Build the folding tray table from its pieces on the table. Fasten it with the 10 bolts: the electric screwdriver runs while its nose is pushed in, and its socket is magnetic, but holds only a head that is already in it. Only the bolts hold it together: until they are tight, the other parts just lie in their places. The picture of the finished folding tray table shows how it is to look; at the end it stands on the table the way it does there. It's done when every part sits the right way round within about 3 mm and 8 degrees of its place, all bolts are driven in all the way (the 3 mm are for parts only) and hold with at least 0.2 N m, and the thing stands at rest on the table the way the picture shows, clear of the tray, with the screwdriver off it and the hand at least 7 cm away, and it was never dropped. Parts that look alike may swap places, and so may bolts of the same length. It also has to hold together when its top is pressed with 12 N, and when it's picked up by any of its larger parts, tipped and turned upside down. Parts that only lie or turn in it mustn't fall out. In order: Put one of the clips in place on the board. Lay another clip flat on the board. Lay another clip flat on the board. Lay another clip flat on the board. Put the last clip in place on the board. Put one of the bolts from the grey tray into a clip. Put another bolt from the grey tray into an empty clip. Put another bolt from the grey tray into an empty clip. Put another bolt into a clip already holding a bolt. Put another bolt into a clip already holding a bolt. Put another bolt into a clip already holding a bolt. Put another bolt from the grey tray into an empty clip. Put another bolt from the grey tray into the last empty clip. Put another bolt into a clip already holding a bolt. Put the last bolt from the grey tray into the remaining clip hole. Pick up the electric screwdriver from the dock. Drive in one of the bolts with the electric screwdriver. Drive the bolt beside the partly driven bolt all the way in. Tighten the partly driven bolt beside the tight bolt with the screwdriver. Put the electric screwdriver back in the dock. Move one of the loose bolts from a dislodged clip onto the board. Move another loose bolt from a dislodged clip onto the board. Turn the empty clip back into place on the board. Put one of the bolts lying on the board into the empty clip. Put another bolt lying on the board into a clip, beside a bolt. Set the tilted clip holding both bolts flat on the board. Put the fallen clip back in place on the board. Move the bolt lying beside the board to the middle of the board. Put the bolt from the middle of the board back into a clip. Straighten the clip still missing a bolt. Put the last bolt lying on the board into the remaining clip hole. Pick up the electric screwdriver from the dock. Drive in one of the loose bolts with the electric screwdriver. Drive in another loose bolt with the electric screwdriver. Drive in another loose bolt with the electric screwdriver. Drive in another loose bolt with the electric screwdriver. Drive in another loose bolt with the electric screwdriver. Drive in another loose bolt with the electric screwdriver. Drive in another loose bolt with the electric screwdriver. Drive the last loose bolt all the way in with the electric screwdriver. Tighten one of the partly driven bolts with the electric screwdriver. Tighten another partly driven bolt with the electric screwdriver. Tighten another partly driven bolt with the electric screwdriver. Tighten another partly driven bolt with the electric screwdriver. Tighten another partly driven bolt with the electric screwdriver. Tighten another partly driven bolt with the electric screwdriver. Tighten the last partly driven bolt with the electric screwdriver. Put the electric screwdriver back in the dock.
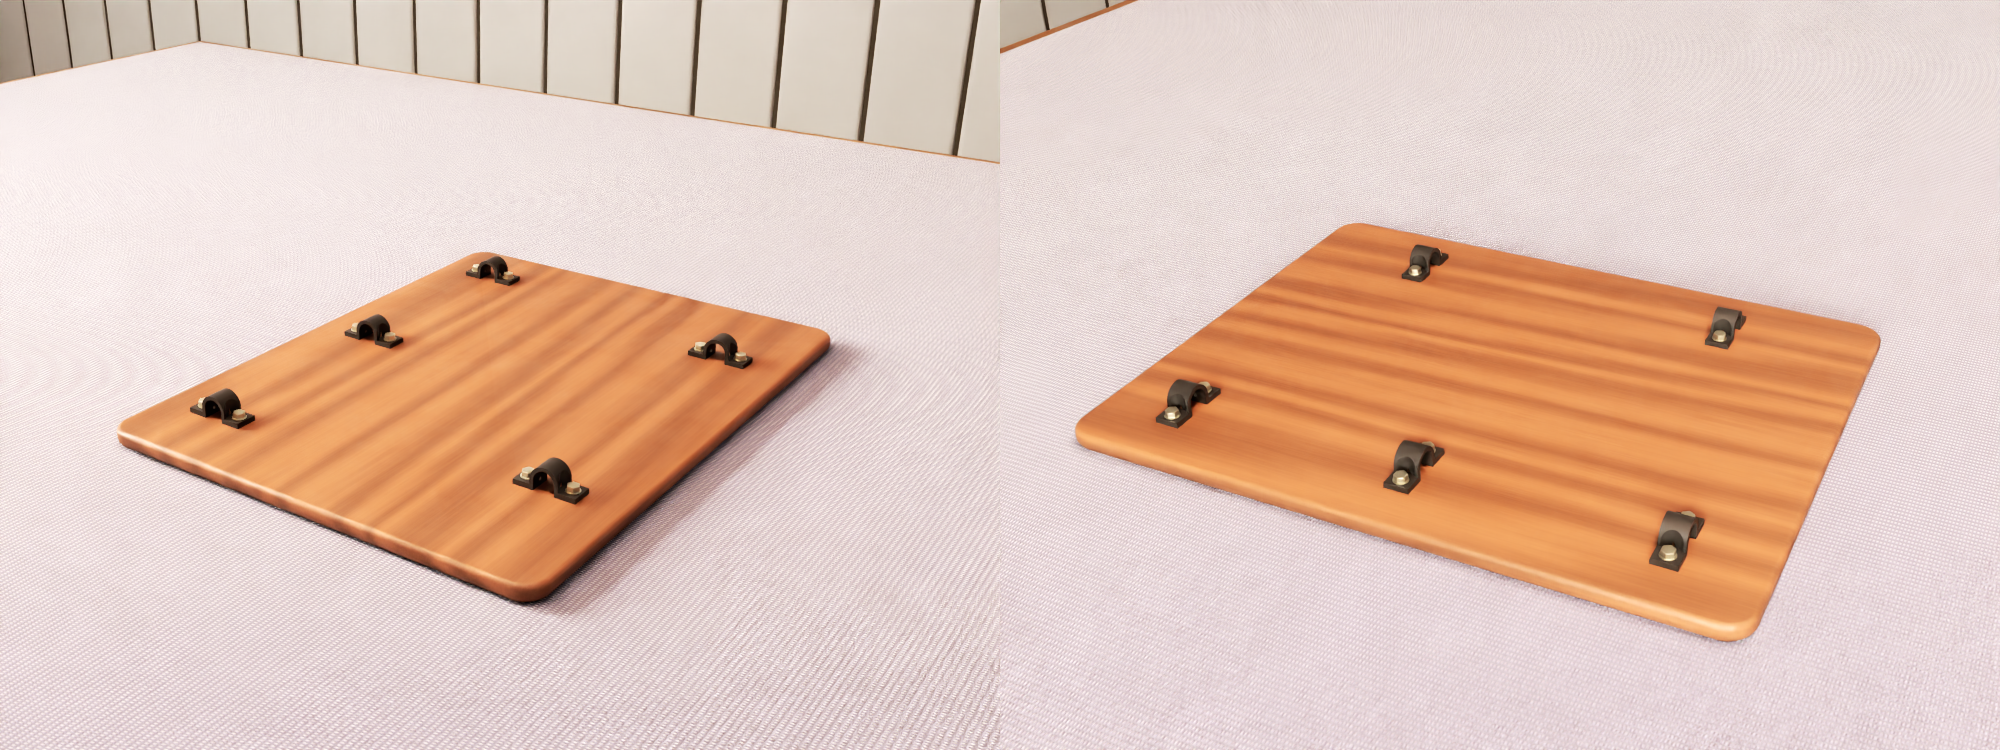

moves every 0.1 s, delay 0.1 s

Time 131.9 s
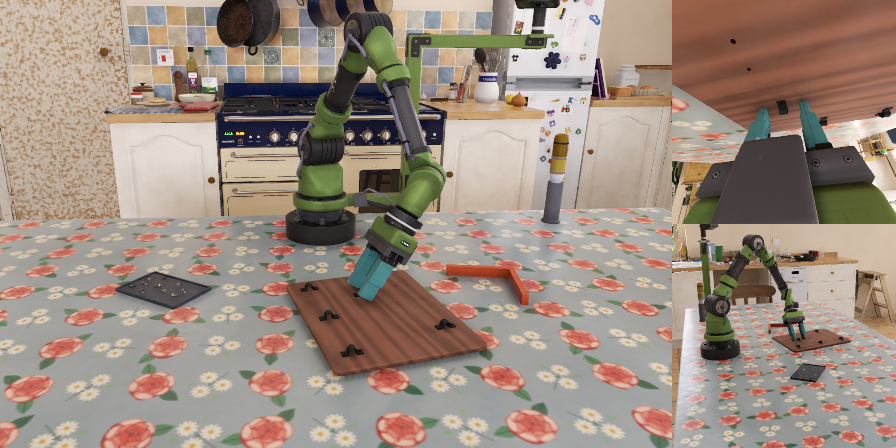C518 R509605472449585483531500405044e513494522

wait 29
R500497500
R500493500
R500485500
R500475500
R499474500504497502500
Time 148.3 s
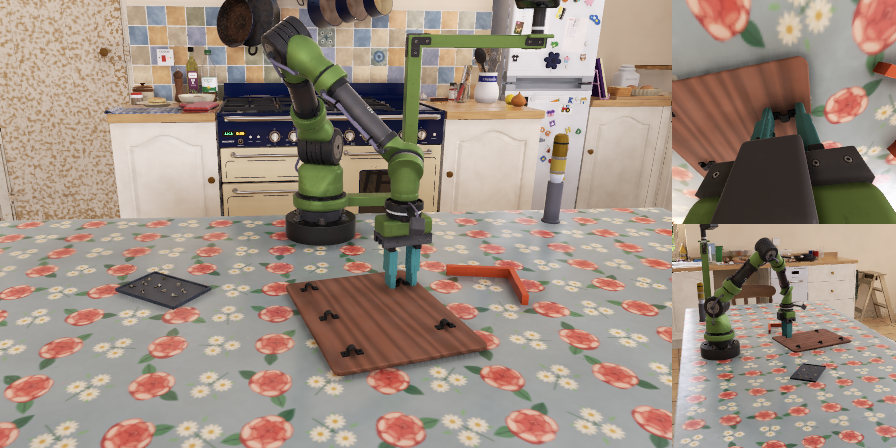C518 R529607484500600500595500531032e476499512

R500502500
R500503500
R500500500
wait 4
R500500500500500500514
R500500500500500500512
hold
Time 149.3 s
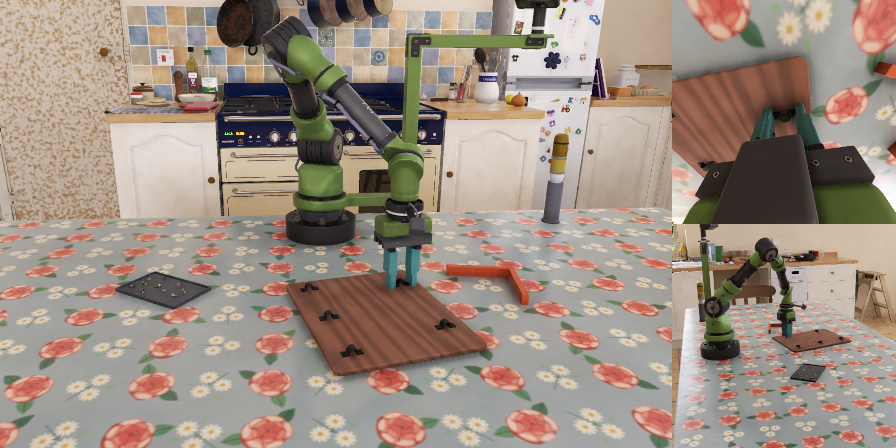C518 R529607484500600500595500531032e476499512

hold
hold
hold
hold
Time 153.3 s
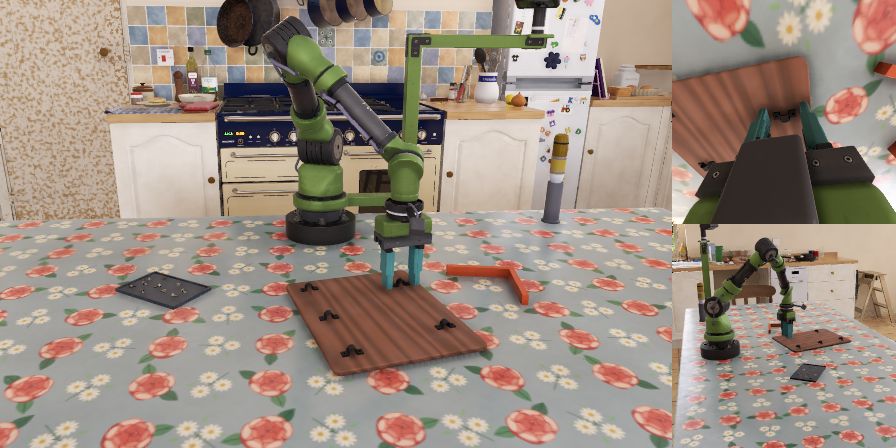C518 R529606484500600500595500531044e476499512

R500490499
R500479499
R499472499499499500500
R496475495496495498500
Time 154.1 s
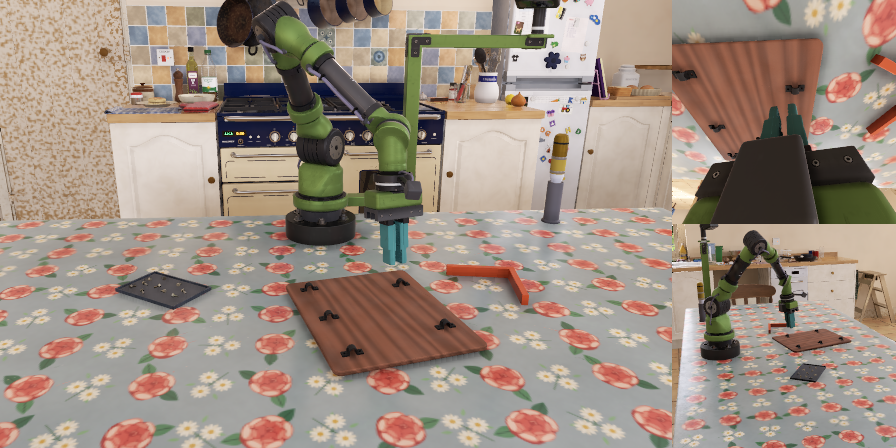C518 R522593477507598481585504552013e468491525

R465499469474468505500
R464498474477471509500e492492521
R465497479481475512500e511486521
R464497481483476516500e520484518
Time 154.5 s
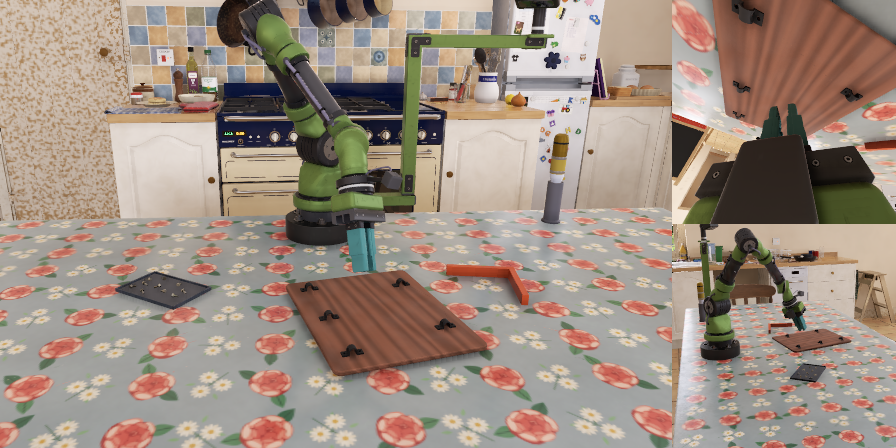C518 R507593466510588454555534576013e465488534

R458497482484474520500e512490513
R453497482485473524500
R447498484489473528500e495499506
R445497485492473531500e506496504
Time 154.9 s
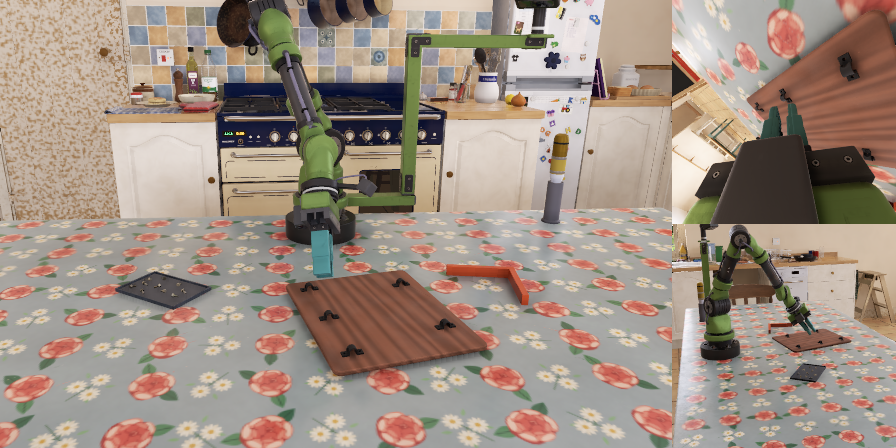C518 R491592459504580440514559580013e466486537

R444496489497473532500
R443497493502474531500
R443498498507474529500
R443500502510473527500
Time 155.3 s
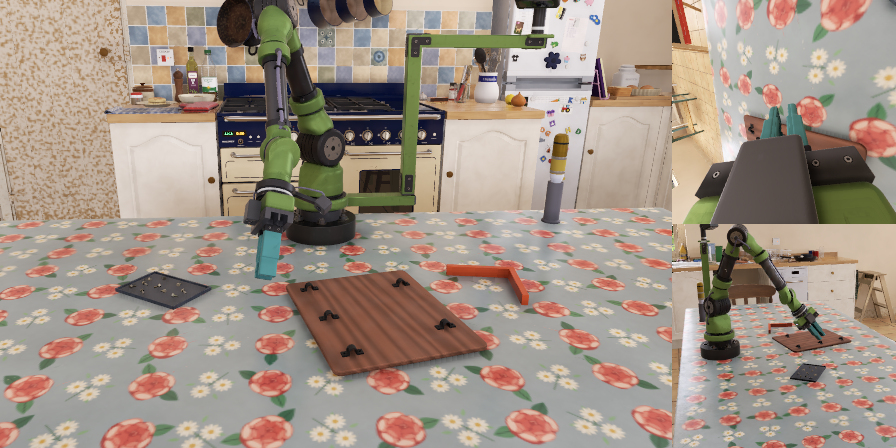C518 R463591456491579440450549572013e470484539

R444500506514472525500
R444500509517472522500
R446499513519471517500
R447501518521471513500
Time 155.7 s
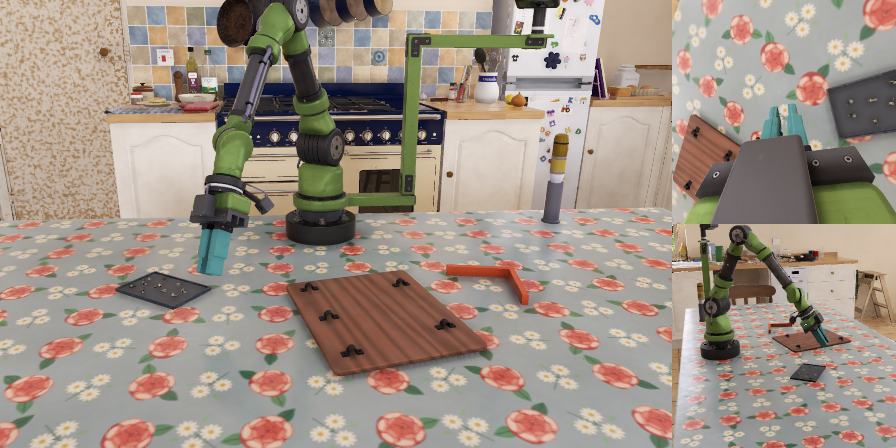C518 R440591460488589455414513549013e473485535

R450502520522470508500
R454503520521472503500
R463502518517476499500
R474501514513482498500
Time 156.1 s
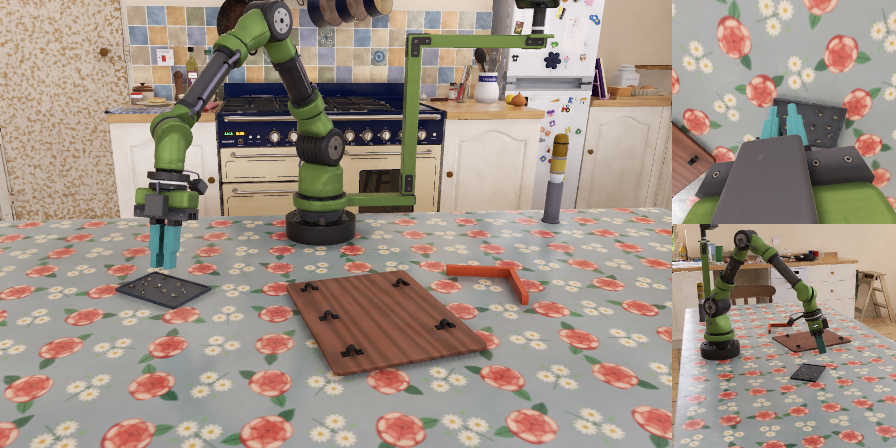C518 R421591468496598479401498512013e462490530

R485500508507489498500
R493500504503495499500
hold
R500500500501500500500
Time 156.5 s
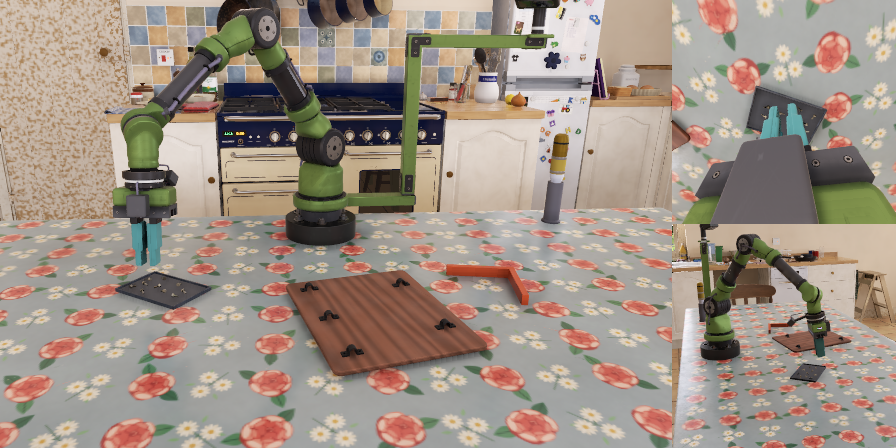C518 R417591471500599486400500501013e459493529

hold
hold
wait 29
R500500500500501500500
R500500500500502500500
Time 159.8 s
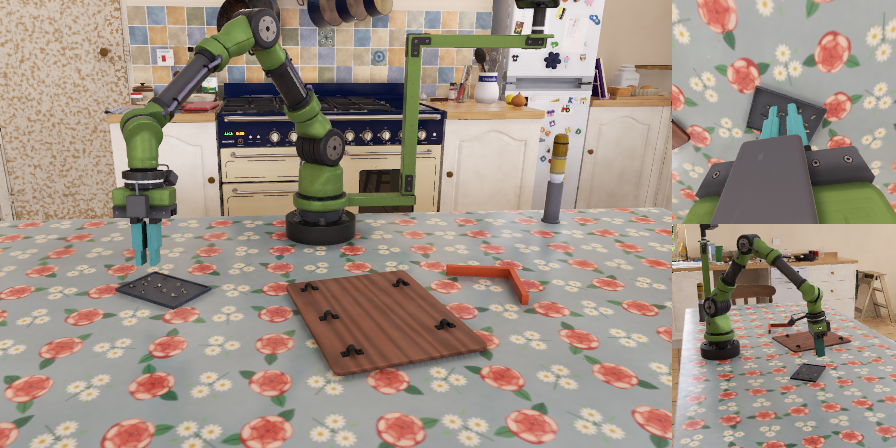C518 R417591471500599486400500501013e459493529

R500501501501507500500
R500503502502514500500
R500505503503523501500
R500506503504531502500
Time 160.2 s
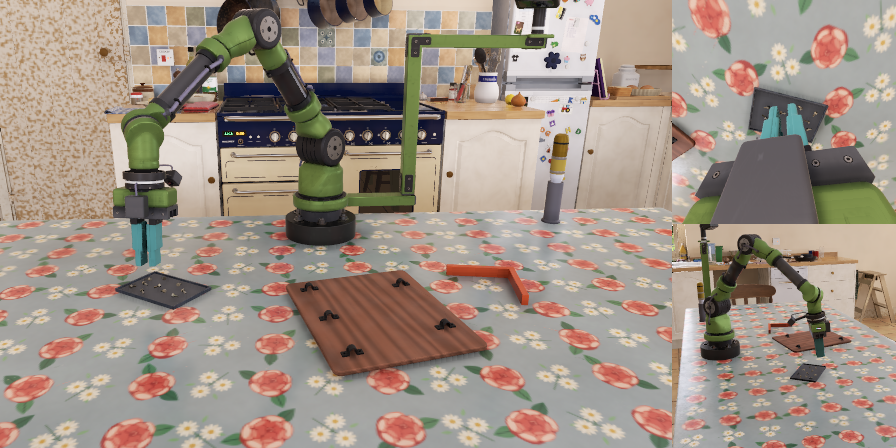C518 R417592471498599488401500516013e461493527

R501507504505538503500
R501507505504541504500
R501507506503543506500
R501508506502543507500
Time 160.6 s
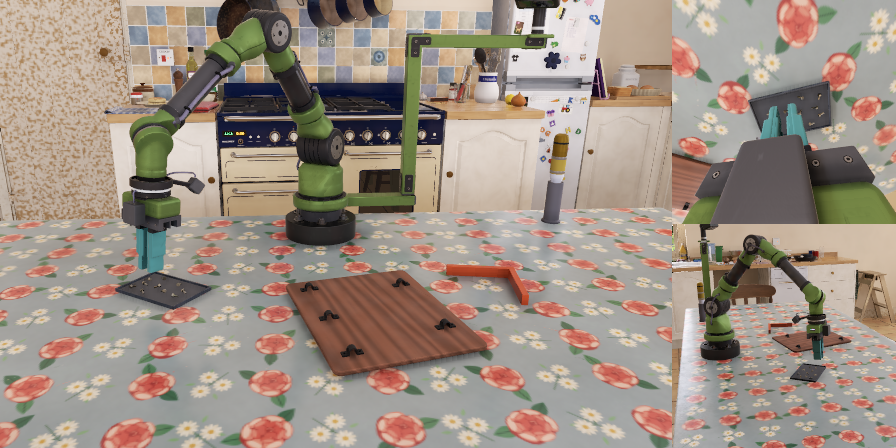C518 R417595473489599498425493566013e468494520

R501509506501543508500e517506485
R501508506499543509500
R501508506498543510500
R502507505498543511500
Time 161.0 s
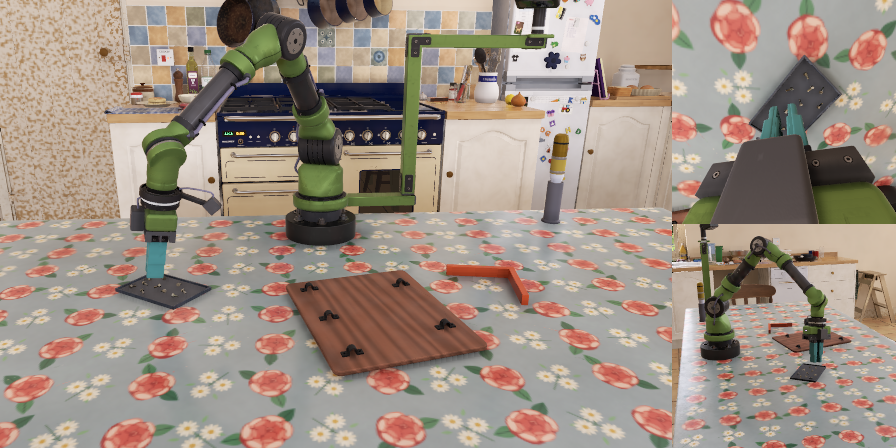C518 R417598476480598508472487595013e474496515

R501507505497541512500
R501507505496538513500
R501507505496533512500
R500506504496526510500
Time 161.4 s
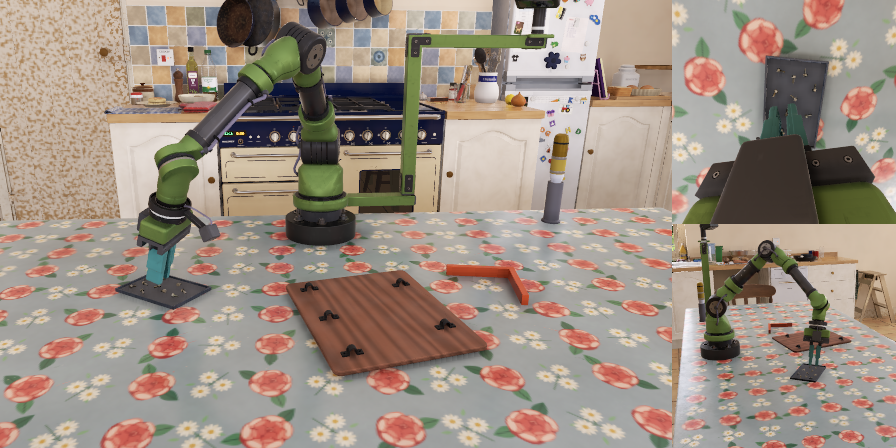C518 R418602478470594520539493592013e485503506

R500503502497518507500
R500501501499510504500
R500501500500504502500
hold
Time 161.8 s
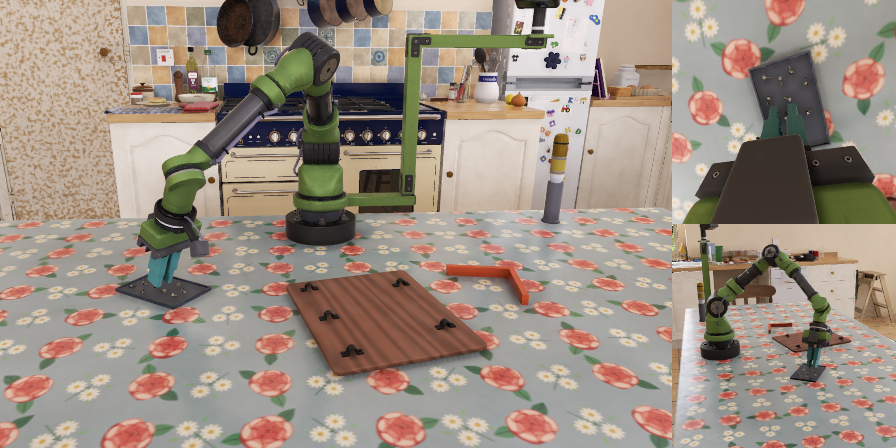C518 R418603479467591524559500581013e488506503

hold
hold
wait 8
R500500500500500501500
R500500501503500504500
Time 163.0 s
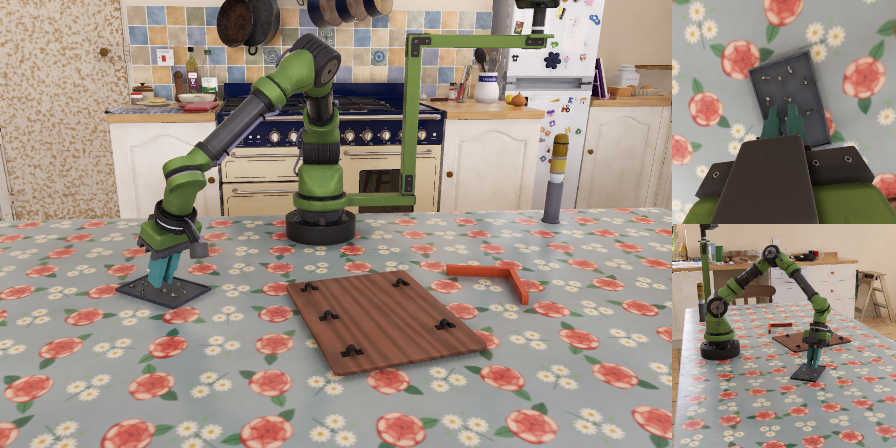C518 R418603479466591524559500581013e489506503

R500501501506500508500
R501502500508499512500
R501502500509499514500
R501502500510499514500
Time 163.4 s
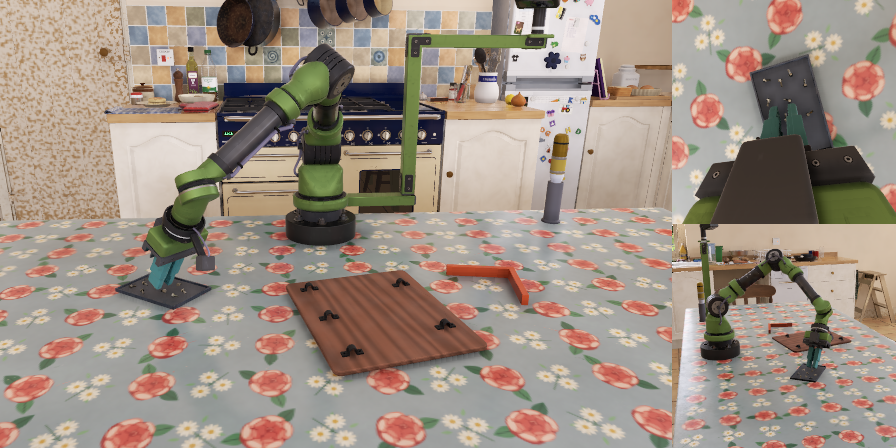C518 R418604479453582533558501581013e497513498

R500501500510499514500
R501501499509499513500
R501502499508500512500
R501502499506500509500
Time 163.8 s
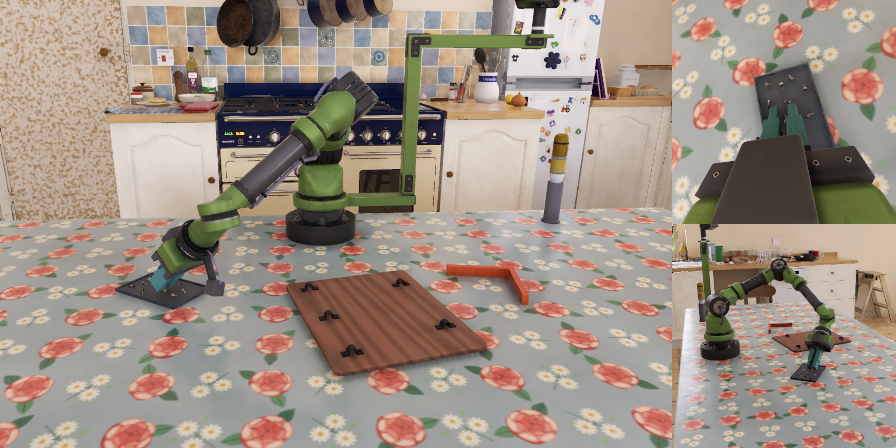C518 R419604479438566543557500582013e507525494

R500501500504500507500
R500501500503499504500
R500502500
R500503500500500500500
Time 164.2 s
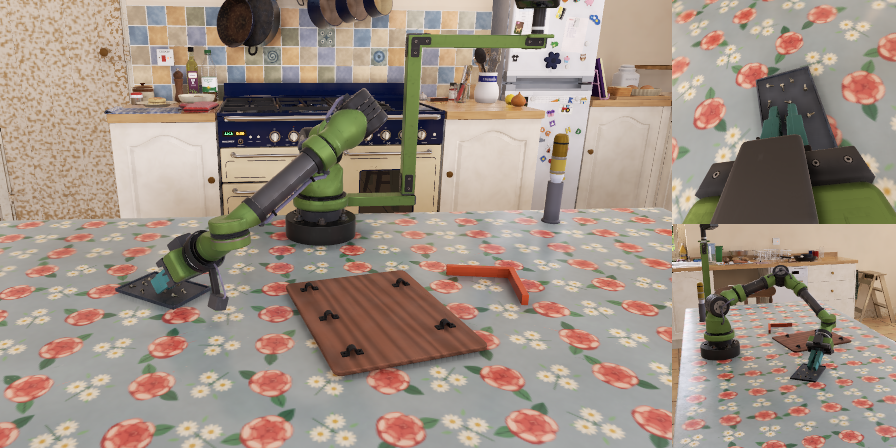C518 R419605479434560545557500582013e509530493

R500503500
R500502500
R500503500
hold
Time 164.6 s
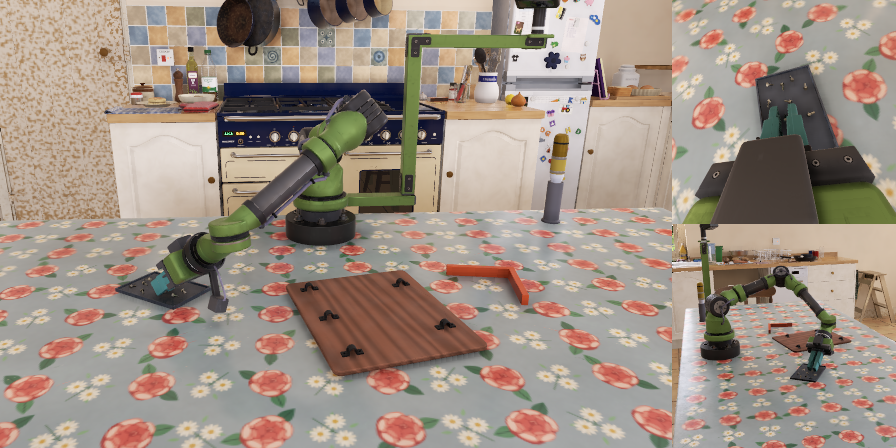C518 R419605479434560545557501582013e509530493

R500500500
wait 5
R500500500500500500487
hold
hold
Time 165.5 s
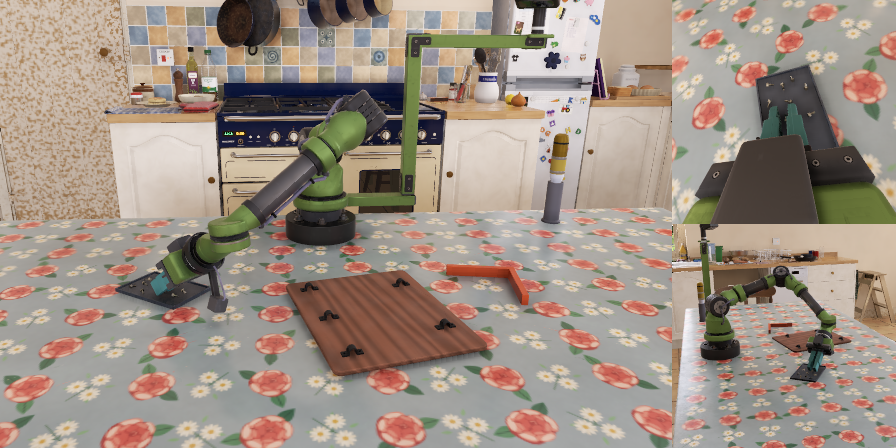C518 R419605479434560545557500582013e509530493

hold
hold
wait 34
R500497500
R501493500
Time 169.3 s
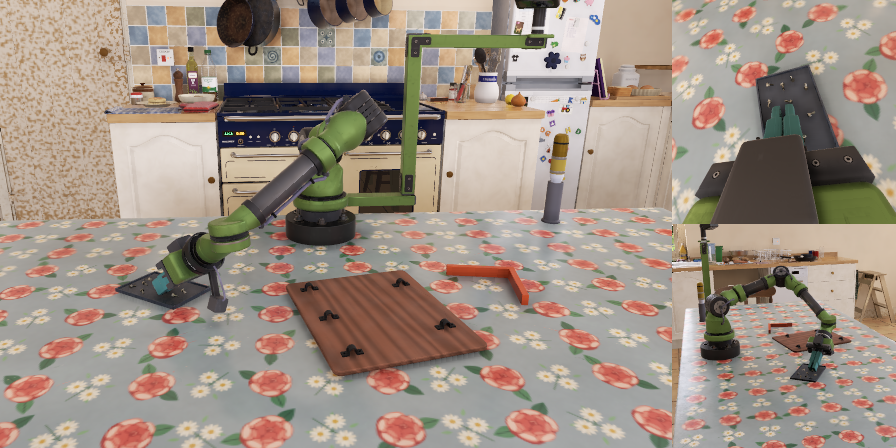C518 R419605479434560545557500582006e509530493

R501484500
R500475500
R503474499500499498500
R509479497499497495500
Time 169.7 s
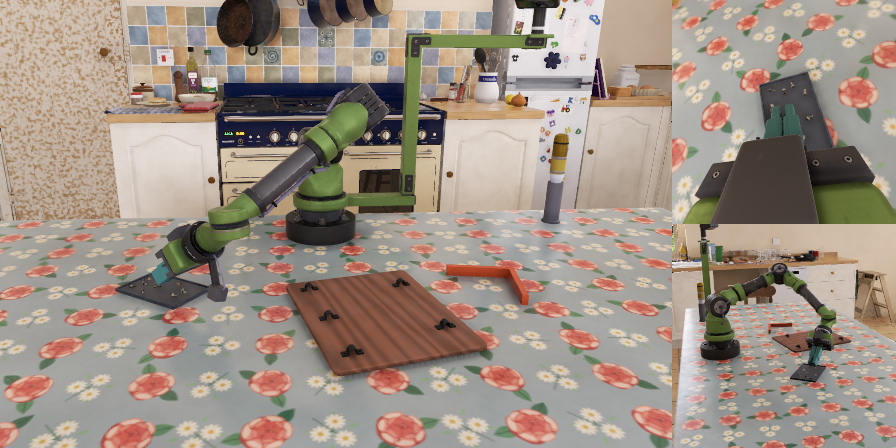C518 R419597478434560545557500582006e510524495

R519488494498493489500
R529497492497489483500
R541503491495486477500
R550506491495483472500
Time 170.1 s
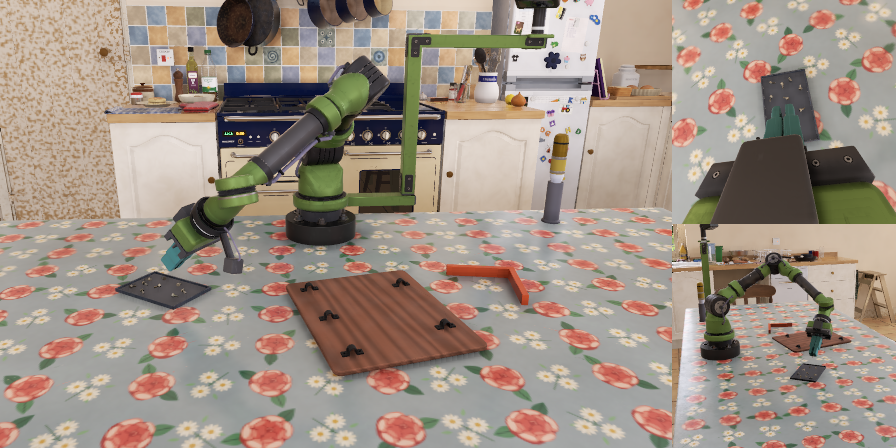C518 R426593476440571537548495587006e510514501

R556505493495480469500
R557503496495478468500
R559502499495477467500
R559501502496477466500
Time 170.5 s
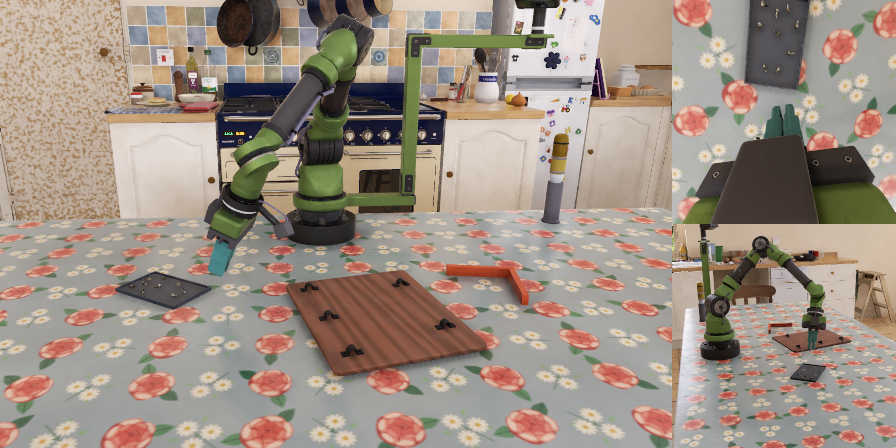C518 R452595473473595514512489599006e500493518

R555500505497478468500
R548499506498480471500
R536500506498484477500
R525502506499489483500
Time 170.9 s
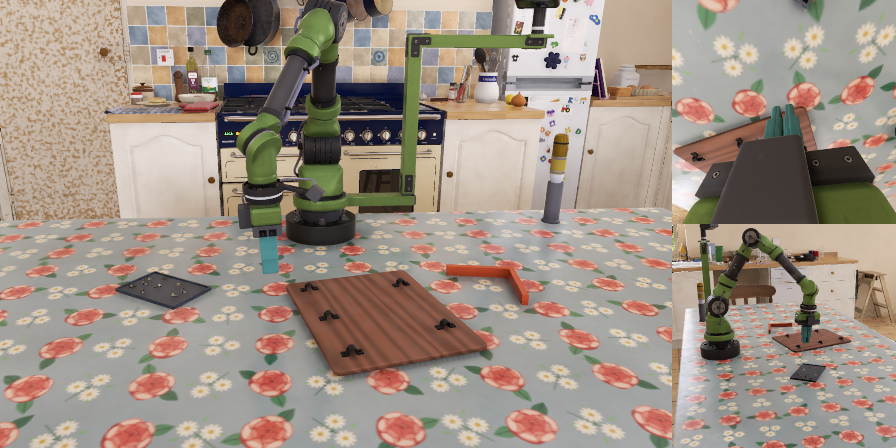C518 R472595474509599507481494598006e492488524

R514509504500494491500
R506515502500498496500
R501515501
R500510500
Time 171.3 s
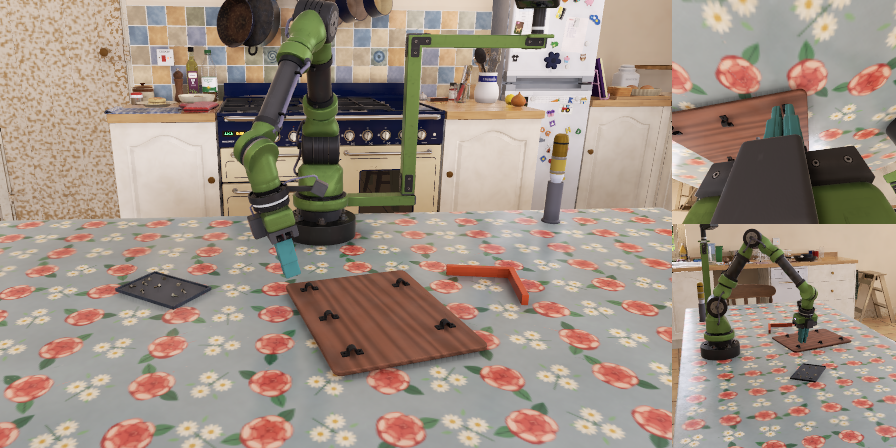C518 R479599476524597508470500595006e488490521

R500506500500500500500
hold
hold
hold
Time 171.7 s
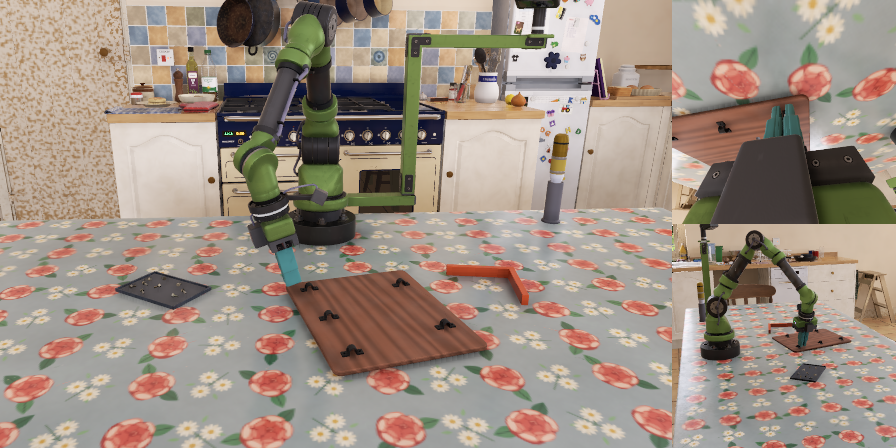C518 R479602476524597508470500595006e488490521

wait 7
R502501501
R503503501
R504504501
R504504502
R504504502
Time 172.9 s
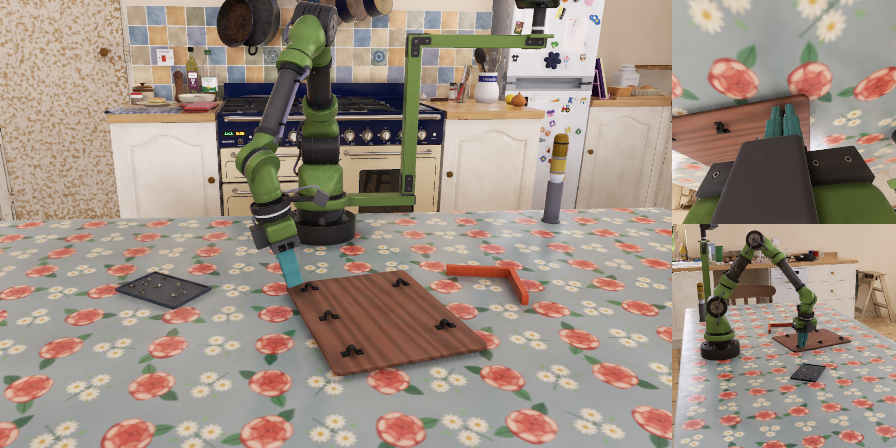C518 R480603476524597508470500595006e489491520

R503504501
R502504500
R501503500
R500502500
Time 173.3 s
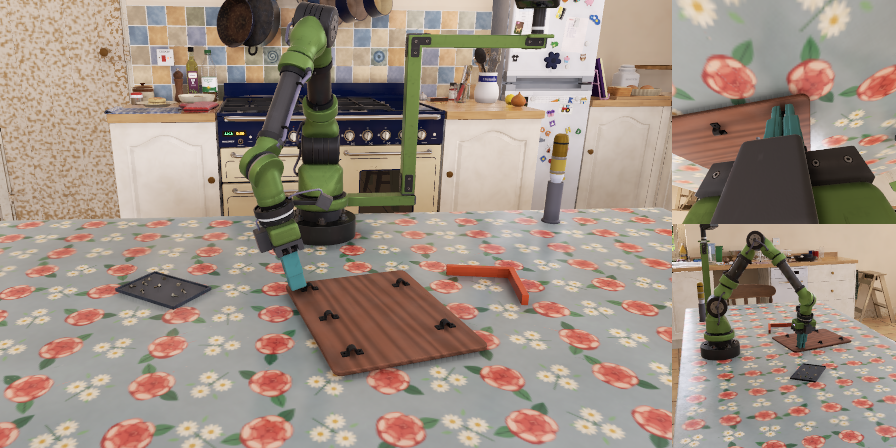C518 R482604477524597508470500595006e489491520

R500502500
R500502500
R500502500
hold
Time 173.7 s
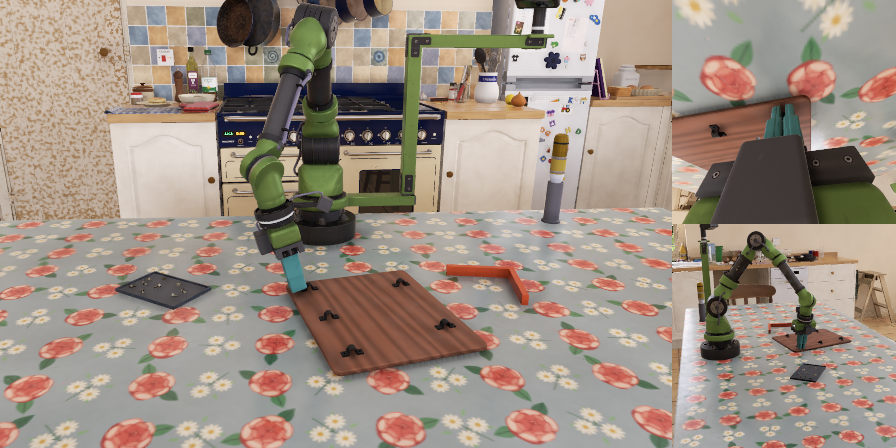C518 R482605477524597508470500595006e489491519

R500502500
hold
R500502500
R500500500
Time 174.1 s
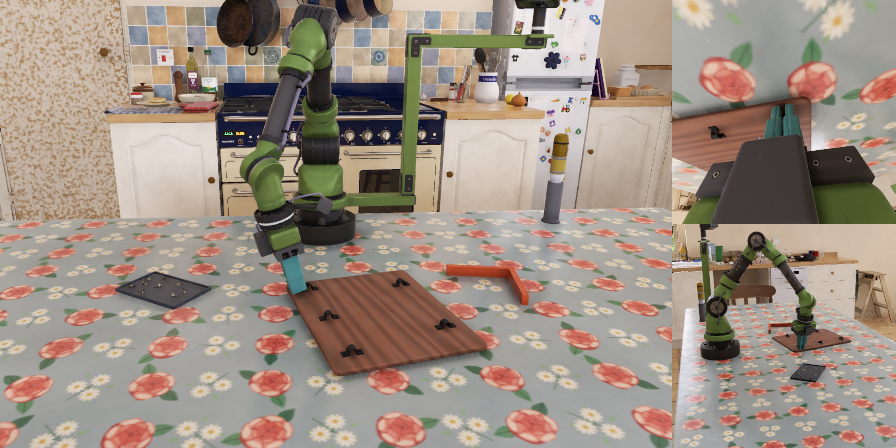C518 R481606477524597508470500595006e489492519

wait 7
R501500500
hold
R501500500500500500515
R500500500500500500506
hold
hold
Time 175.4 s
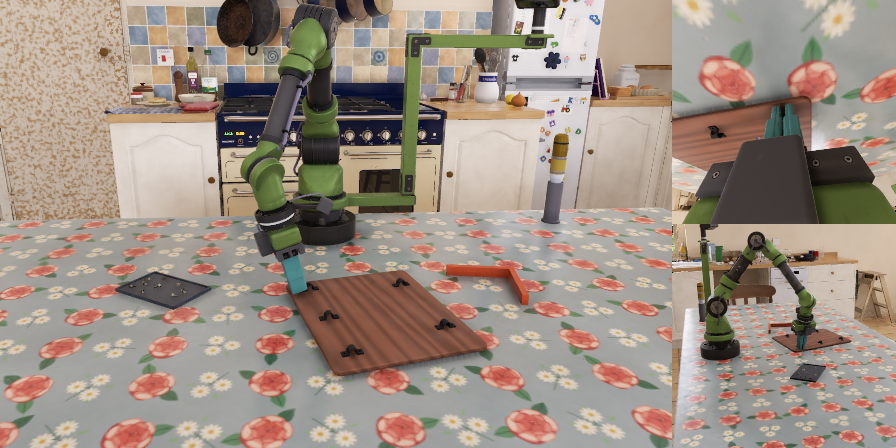C518 R482606477524597508470500595007e489492519

hold
hold
hold
hold
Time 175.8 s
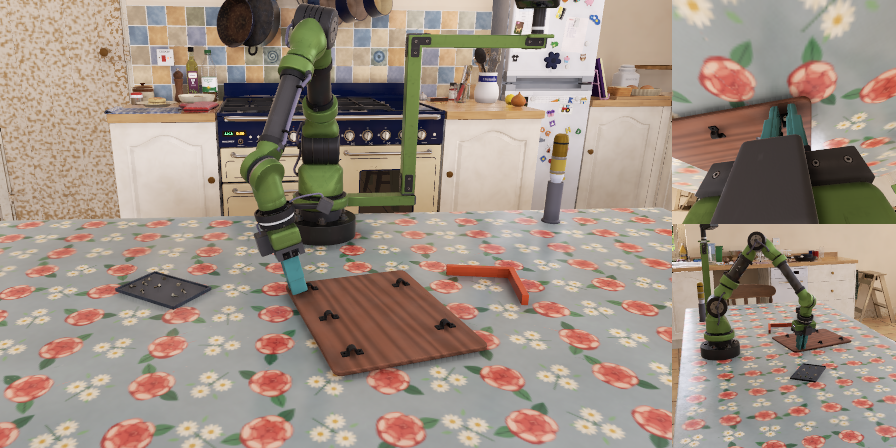C518 R482606477524597508470500595012e489492519

hold
hold
hold
hold
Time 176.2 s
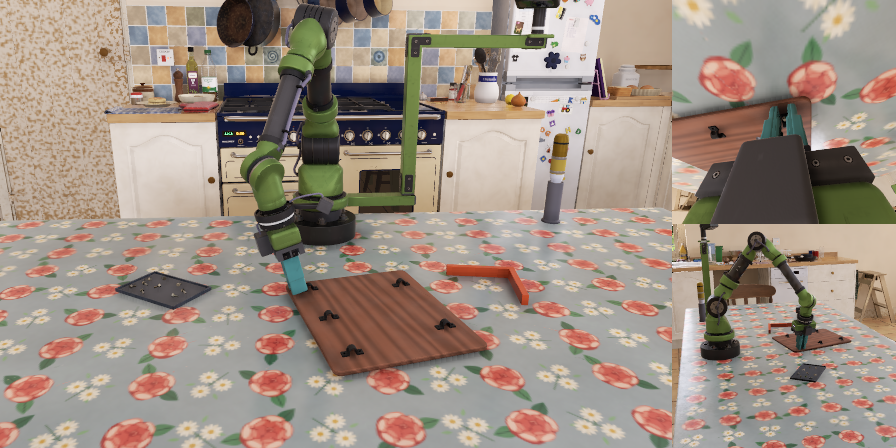C518 R482606477524597508470500595012e489492519

hold
hold
hold
hold
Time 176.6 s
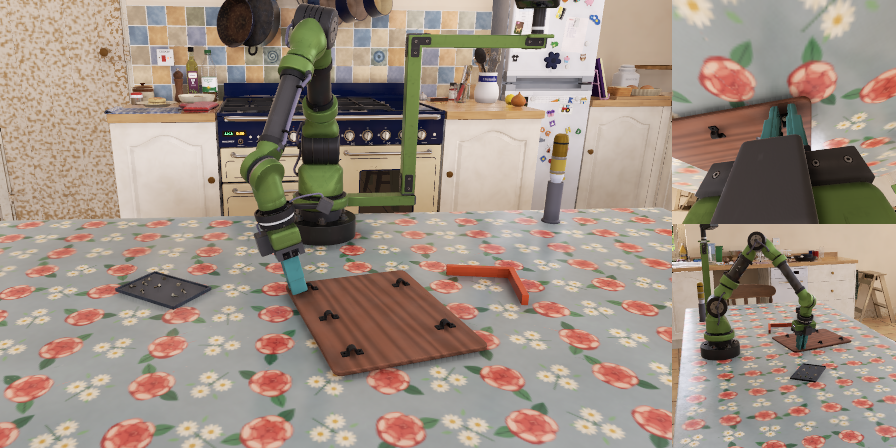C518 R482606477524597508470500595012e489492519

hold
hold
hold
hold
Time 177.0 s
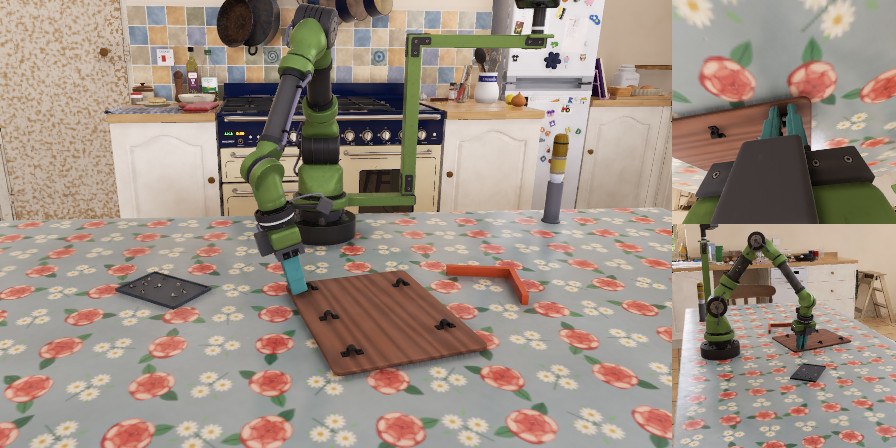C518 R482606477524597508470500595012e489492519

hold
hold
hold
hold
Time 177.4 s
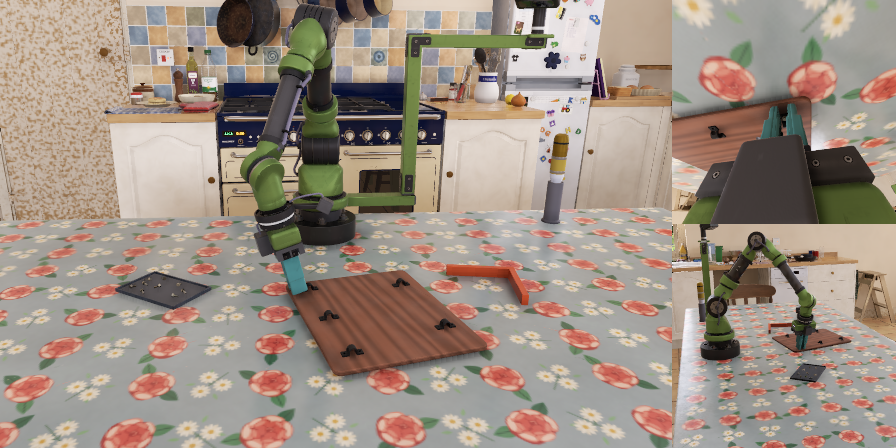C518 R482606477524597508470500595012e489492519

hold
hold
hold
hold
hold
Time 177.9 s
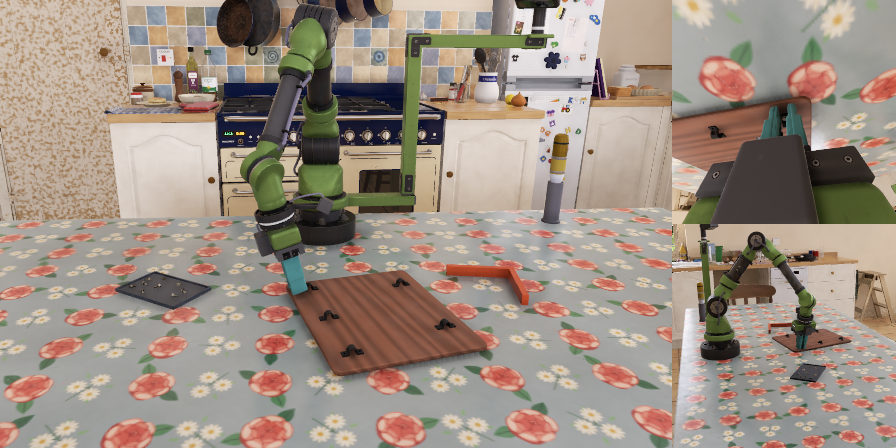C518 R482606477524597508470500595012e489492519

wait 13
R500498500
R500494500
R500488499
R499479499
R497476499501503501500
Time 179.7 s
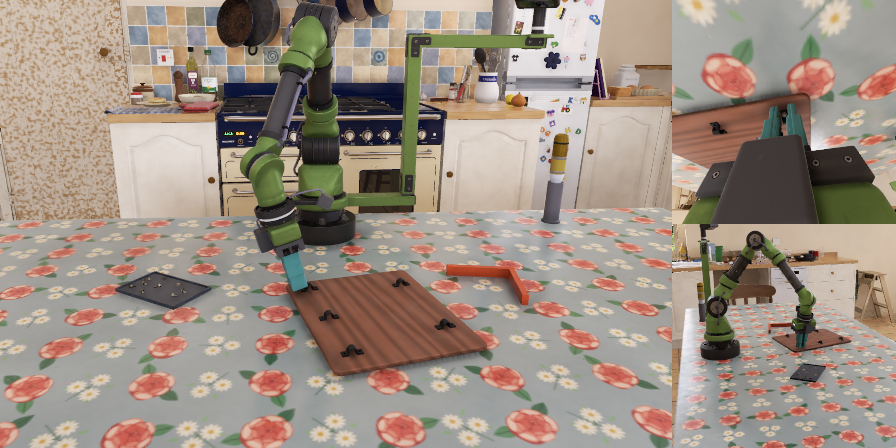C518 R482602476524597508470500595012e489489522

R492481498503508502500
R485490498505516504500
R477496499508525506500
R469499499511532509500
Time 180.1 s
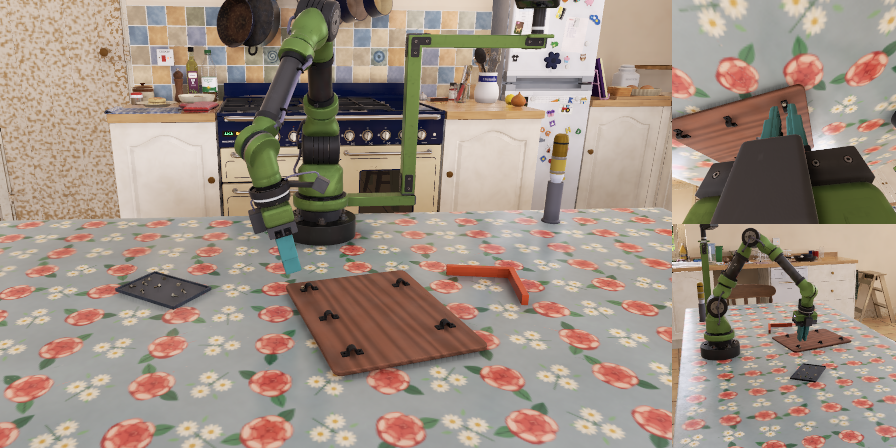C518 R477595476522597509487494599012e490489523

R463500500512538510500
R460500501512541511500
R458500503512541512500
R458500505512541513500
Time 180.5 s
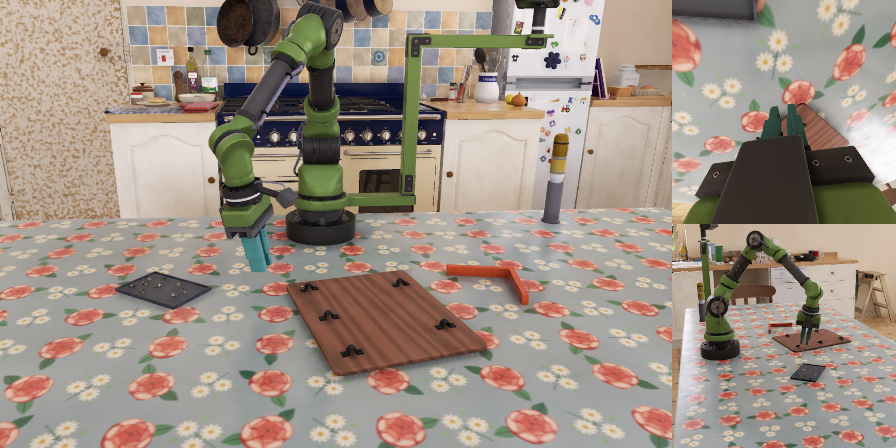C518 R463595476516598515536480591012e490492518

R459500507512542513500
R459500509512542513500
R458500511512541514500
R459500512512540514500
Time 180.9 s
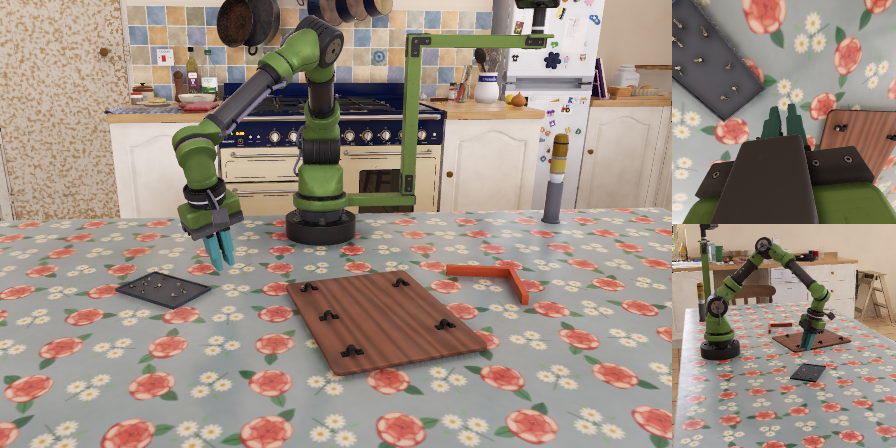C518 R443595480510596527589479542012e489502507

R462500514511538514500
R467501514510533512500
R476502511507525510500
R484507508505516507500
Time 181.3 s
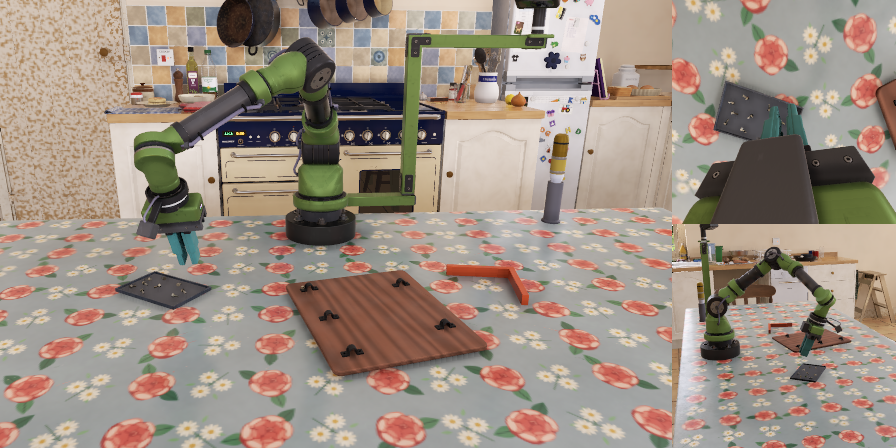C518 R430595485509593536600493493012e485510501

R491515504503508504500
R496519502501503501500
R499517500
R500511500
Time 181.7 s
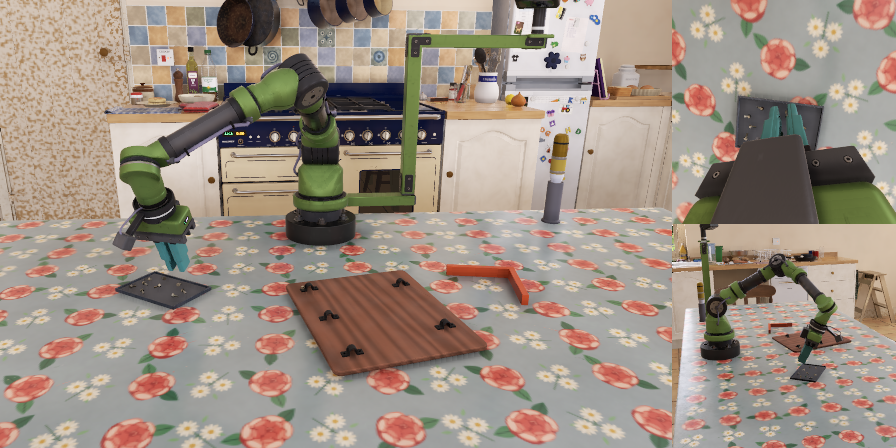C518 R425601488510591540597500477012e482516497

hold
R500501500
hold
hold
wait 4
